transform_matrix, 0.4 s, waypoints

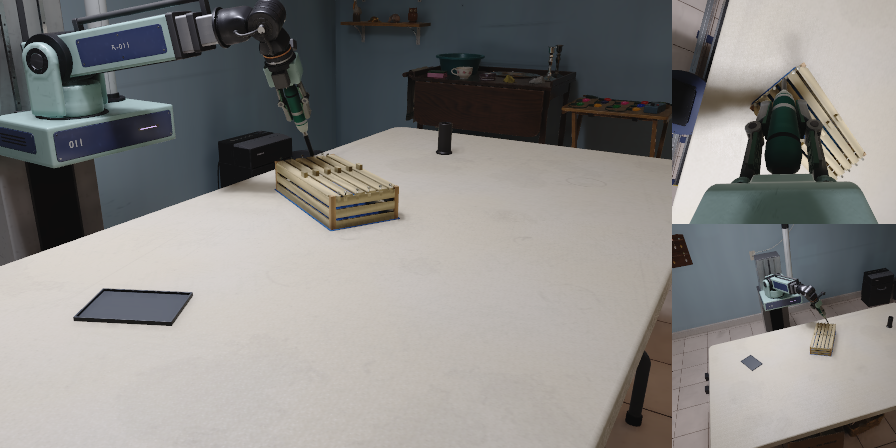R 513 269 188, -1 43 -90, 90 39 17, 30. Base. Camera 1405 -873 449, -53 77 -35, 82 57 -1
matrix: -0.427 0.904 -0.014 0.513 0.812 0.390 0.435 0.269 0.398 0.175 -0.901 0.188; gripper: 0.030
base: 0.000 0.000 0.000

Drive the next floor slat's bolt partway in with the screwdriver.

matrix: -0.428 0.904 -0.005 0.510 0.860 0.409 0.305 0.282 0.278 0.126 -0.952 0.205; gripper: 0.000
